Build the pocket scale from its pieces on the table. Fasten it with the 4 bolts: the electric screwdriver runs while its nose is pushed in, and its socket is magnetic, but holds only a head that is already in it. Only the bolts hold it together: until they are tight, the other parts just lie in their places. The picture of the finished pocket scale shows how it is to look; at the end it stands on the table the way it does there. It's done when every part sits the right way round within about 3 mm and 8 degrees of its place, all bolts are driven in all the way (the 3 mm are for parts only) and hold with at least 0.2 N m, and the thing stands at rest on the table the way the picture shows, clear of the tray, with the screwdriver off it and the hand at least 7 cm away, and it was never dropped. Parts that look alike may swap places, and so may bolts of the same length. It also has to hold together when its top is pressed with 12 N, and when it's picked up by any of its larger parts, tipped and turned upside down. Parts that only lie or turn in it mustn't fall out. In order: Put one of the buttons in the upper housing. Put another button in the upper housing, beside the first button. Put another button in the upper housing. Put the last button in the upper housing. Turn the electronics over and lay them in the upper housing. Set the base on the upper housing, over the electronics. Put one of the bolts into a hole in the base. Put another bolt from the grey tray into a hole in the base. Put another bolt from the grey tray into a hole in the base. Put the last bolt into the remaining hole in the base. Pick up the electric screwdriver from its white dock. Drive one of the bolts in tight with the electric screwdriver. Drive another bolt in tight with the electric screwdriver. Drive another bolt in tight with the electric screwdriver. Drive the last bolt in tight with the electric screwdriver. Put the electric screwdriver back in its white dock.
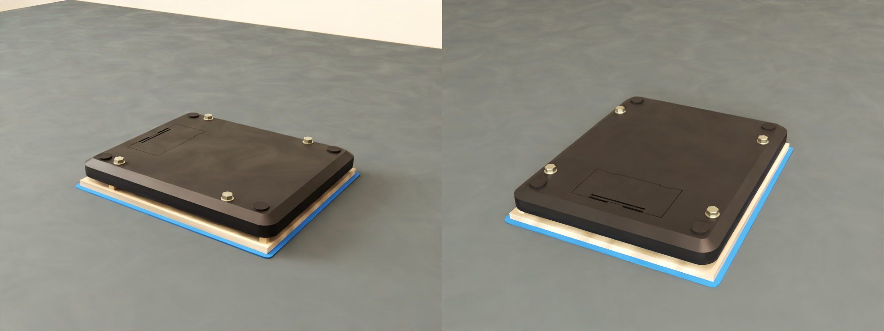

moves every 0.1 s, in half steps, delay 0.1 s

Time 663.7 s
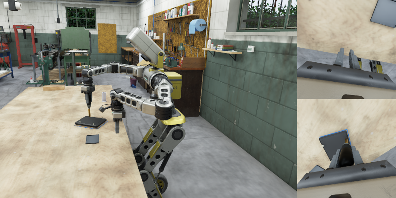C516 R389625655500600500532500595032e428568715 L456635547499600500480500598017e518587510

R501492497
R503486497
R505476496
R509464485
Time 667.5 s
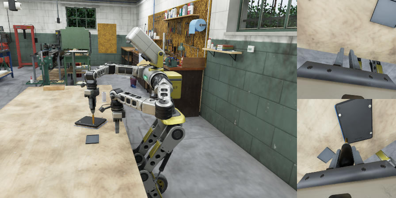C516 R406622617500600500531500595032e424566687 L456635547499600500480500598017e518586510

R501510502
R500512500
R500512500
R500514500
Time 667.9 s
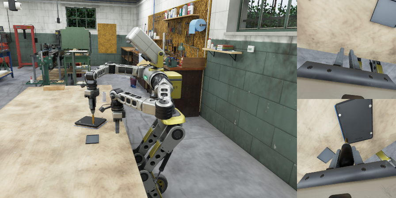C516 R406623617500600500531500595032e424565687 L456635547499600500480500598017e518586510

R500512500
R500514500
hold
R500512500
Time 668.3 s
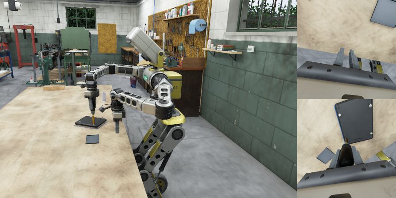C516 R406624617500600500531500595032e424566687 L456635547499600500480500598017e518586510

hold
R500512500
hold
R500512500
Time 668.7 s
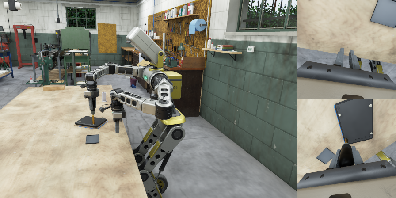C516 R406624617500600500531500595032e424566687 L456635547499600500480500598017e518586510

R500514500
hold
R500514500
hold
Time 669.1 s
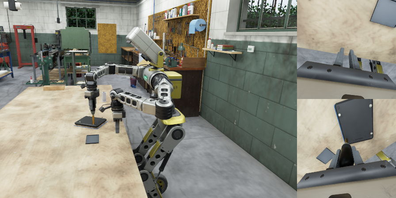C516 R406624617500600500531500595032e424566687 L456635547499600500480500598017e518586510

R500514500
hold
R500514500
hold
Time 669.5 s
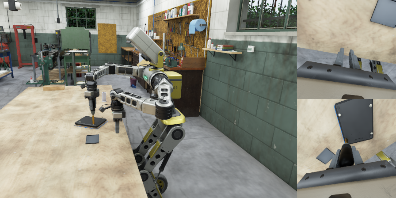C516 R406625617500600500531500595032e424566687 L456635547499600500480500598017e518586510

R500514500
hold
R500516500
hold
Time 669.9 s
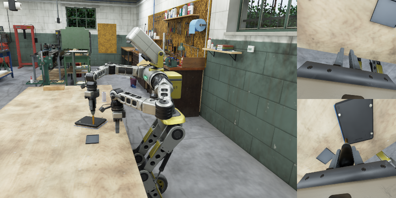C516 R406625617500600500531500595032e424566687 L456635547499600500480500598017e518586510

hold
hold
R500516500
hold
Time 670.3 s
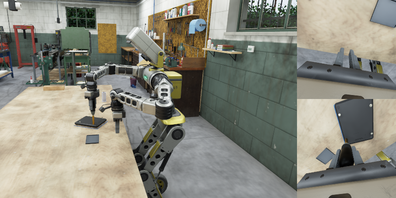C516 R406625617500600500531500595032e424566687 L456635547499600500480500598017e518586510

R500516500
hold
R500516500
hold
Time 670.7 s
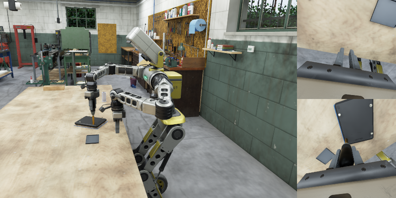C516 R406625617500600500531500595032e424566687 L456635547499600500480500598017e518586510

R500516500
hold
hold
hold
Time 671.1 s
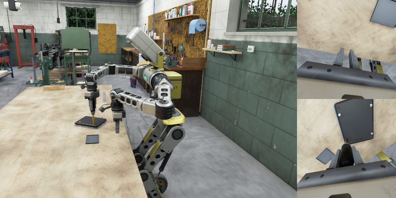C516 R406625617500600500531500595032e424567687 L456635547499600500480500598017e518586510

hold
hold
hold
hold
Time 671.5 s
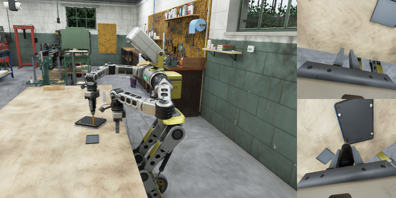C516 R406625617500600500531500595033e424567687 L456635547499600500480500598017e518586510

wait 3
R500512500
R500504500
R500496500
R500492500
R500490500
R500484500
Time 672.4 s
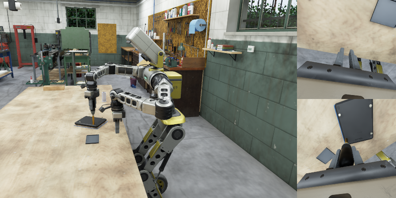C516 R406624617500600500531500595033e424566687 L456635547499600500480500598017e518586510

R498470501
R488458503
R464462508
R432476519
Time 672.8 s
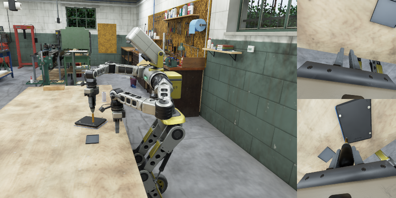C516 R405619618500600500531500595033e424564687 L456635547499600500480500598017e518586510

R409488526
R401494528e503498475
R418500521
R447512513
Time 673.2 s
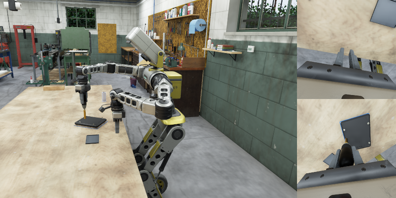C516 R388616623501600500531500595033e425563684 L456635547499600500480500598017e518586510

R473524507
R490524502
R500518500
hold
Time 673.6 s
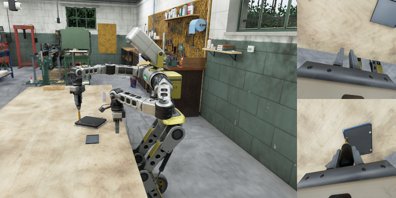C516 R380619624501600500531500595033e425566681 L456635547499600500480500598017e518586510

R500502500
hold
R500498500
hold
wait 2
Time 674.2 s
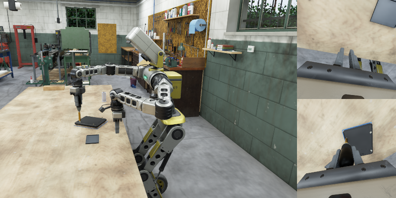C516 R380621624500600500531500595033e425566681 L456635547499600500480500598017e518586510

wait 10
R500500500
R501504502
R503506501501500502500
R503506501
R500506500
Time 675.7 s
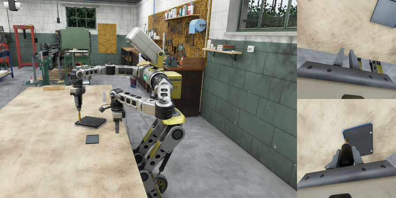C516 R380622625500600500531500595033e425567681 L456635547499600500480500598017e518586510

R500506500
R500508500
R502510499
R503510501
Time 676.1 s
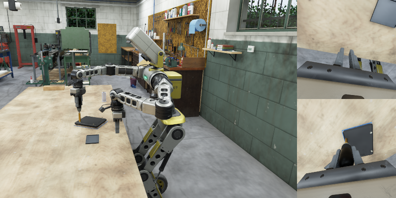C516 R380623625500600500531500595033e424567681 L456635547499600500480500598017e518586510

R500508500
R500512500
R500512500
R500512500
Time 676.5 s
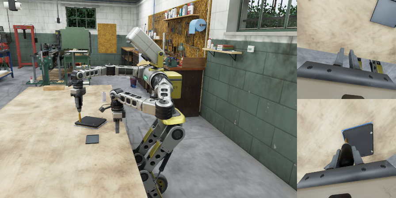C516 R380624625500600500531500595033e424568682 L456635547499600500480500598017e518586510

R500512500
R500514500
hold
hold
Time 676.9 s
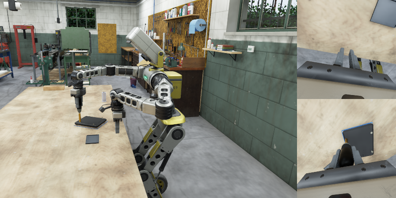C516 R381624625499600500531500595033e424568682 L456635547499600500480500598017e518586510

R500512500
hold
R500514500
hold
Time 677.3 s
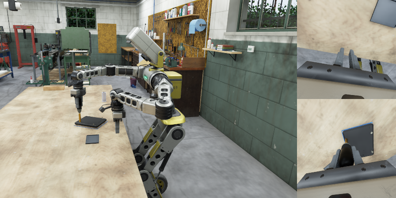C516 R381624625499600500531500595033e424568682 L456635547499600500480500598017e518586510

hold
R498514501
hold
hold
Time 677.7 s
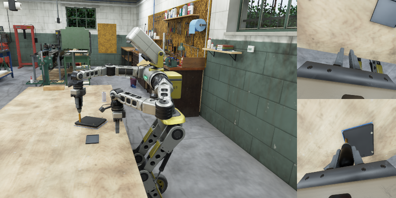C516 R380624625500600500531500595033e424568682 L456635547499600500480500598017e518586510

R500514500
R500516500
hold
hold
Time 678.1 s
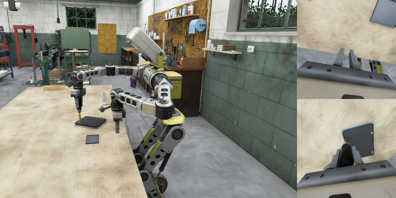C516 R380625625499600500531500595033e424568682 L456635547499600500480500598017e518586510

R498516501
hold
R500516500
R500516500
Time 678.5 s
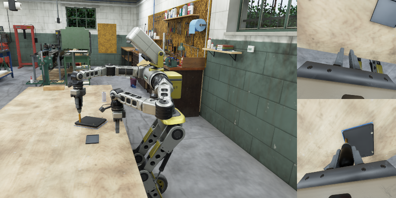C516 R380625625500600500531500595033e424569682 L456635547499600500480500598017e518586510

hold
R500516500
R500518500
hold
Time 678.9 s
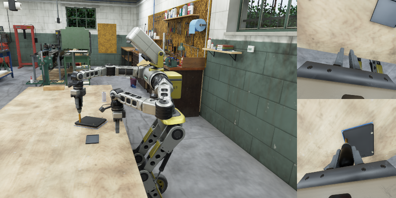C516 R381625625499600500531500595033e424569682 L456635547499600500480500598017e518586510

hold
R500518500
hold
hold
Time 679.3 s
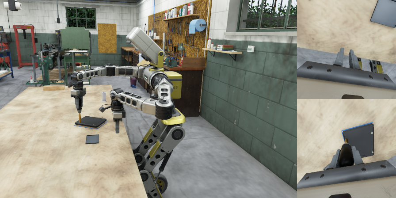C516 R381625625499600500531500595033e424569682 L456635547499600500480500598017e518586510

hold
hold
hold
hold
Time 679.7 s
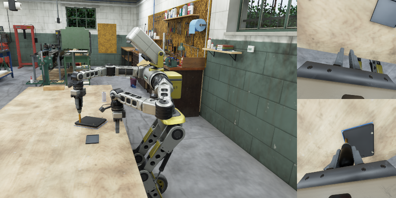C516 R381625625499600500531500595033e424569682 L456635547499600500480500598017e518586510

hold
hold
hold
hold
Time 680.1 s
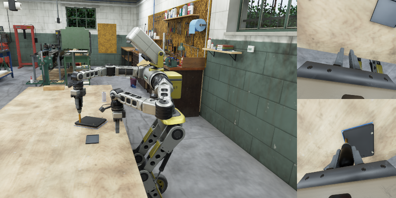C516 R381625625499600500531500595033e424569682 L456635547499600500480500598017e518586510

R500510500
R500502500
R500496500
R500492500
R500490500
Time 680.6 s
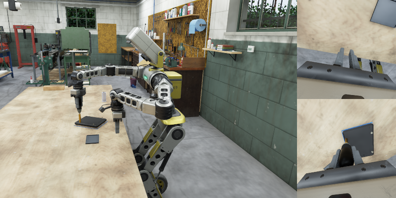C516 R380624625500600500531500595033e424568682 L456635547499600500480500598017e518586510

R500486500
R503472501
R504462500
R522464512e500474530
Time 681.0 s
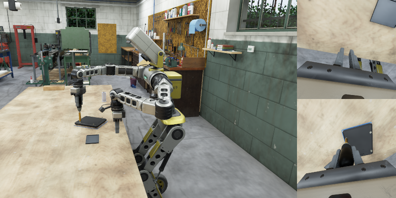C516 R381621625500600500531500595033e424567682 L456635547499600500480500598017e518586510

R550476532
R572488548
R583494555
R586494558e511490591
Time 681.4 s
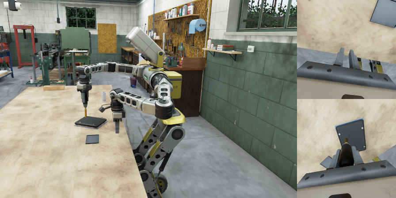C516 R390616631499600500531500595033e424563694 L456635547499600500480500598017e518586510

R584494558
R578496554
R574500548
R552508533
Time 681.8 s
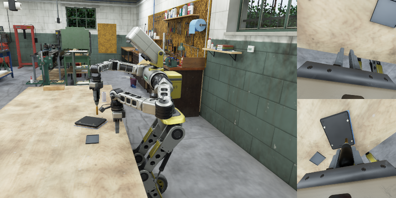C516 R409616644499600500531500595033e427562712 L456635547499600500480500598017e518586510

R528518516e508502520
R511524506 Le499500498
R505520502
R502512499
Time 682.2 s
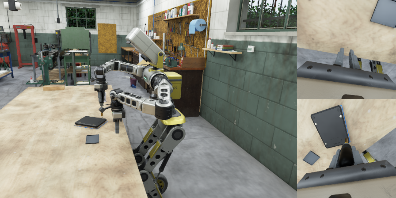C516 R415619647500600500531500595033e429563718 L456635547499600500480500598017e518586509

hold
hold
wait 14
R500500500
R500502500
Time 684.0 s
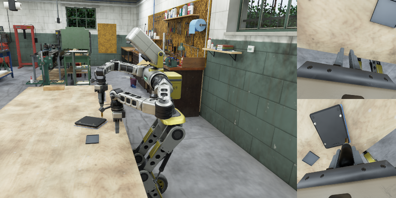C516 R415621647500600500531500595033e429563718 L456635547499600500480500598017e518586509

R497506499
R497508499
R499508498
R502506499
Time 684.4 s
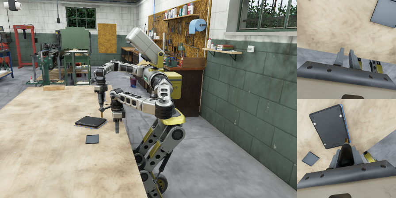C516 R414622647500600500531500595033e429564718 L456635547499600500480500598017e518586509

R500508500
R500512500499500498500
R500512500
R503512501
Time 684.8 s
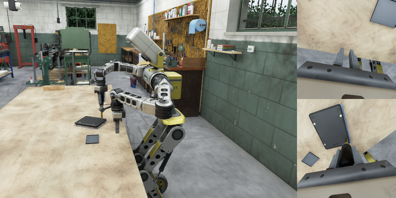C516 R414623647500600500531500595033e429565717 L456635547499600500480500598017e518586509

R503514501
R502514499
R501516497
hold
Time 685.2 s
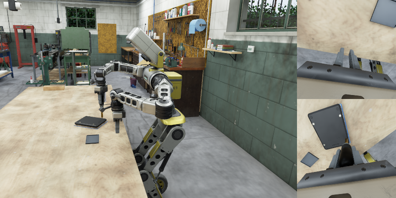C516 R415623647500600501531499595033e429565717 L456635547499600500480500598017e518586509

R500516500
R500514500
hold
hold
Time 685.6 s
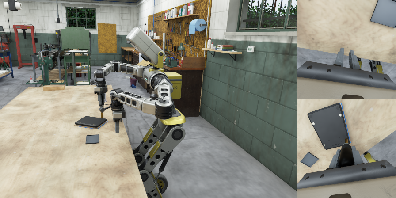C516 R415624647500600500531500595033e429565717 L456635547499600500480500598017e518586509

hold
R500512500
R500514500
hold
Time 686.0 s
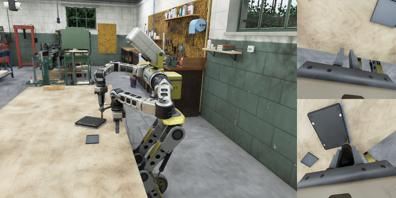C516 R415624647500600500531500595033e429565717 L456635547499600500480500598017e518586509

hold
R500514500
hold
R500514500
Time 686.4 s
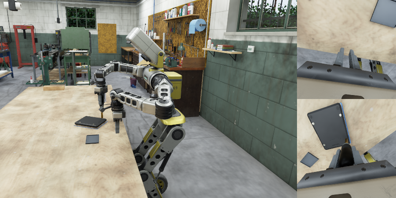C516 R415625647500600500531500595033e429566717 L456635547499600500480500598017e518586509

R500516500
hold
R500516500
hold
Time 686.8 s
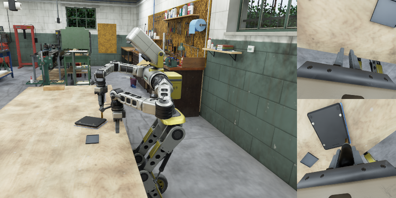C516 R415625647500600500531500595033e428566717 L456635547499600500480500598017e518586509

R500516500
hold
R500518500
hold
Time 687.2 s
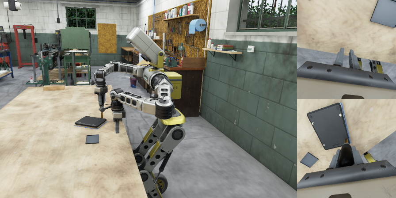C516 R415625647500600500531500595033e428566717 L456635547499600500480500598017e518586509

R498518501
hold
R500518500
R500518500
